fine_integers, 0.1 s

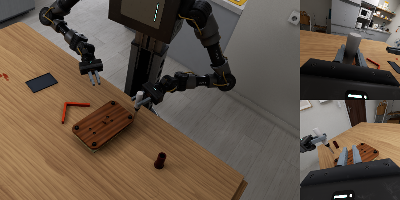R 436 -50 232, 66 73 -18, 73 -68 -7, 16. L 442 172 242, 90 -43 -6, -43 -90 0, 30. Base. Camera 1307 457 1250, -66 -17 -73, -42 89 17
43605,-4993,23234,-19103,-7652,-15389,1586,44212,17167,24182,20351,-4585,19263,3048,0,0,0

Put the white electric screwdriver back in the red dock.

43591,-4950,23207,-19105,-7656,-15388,1586,47251,21836,23404,20983,-3496,19981,0,1,-1,2
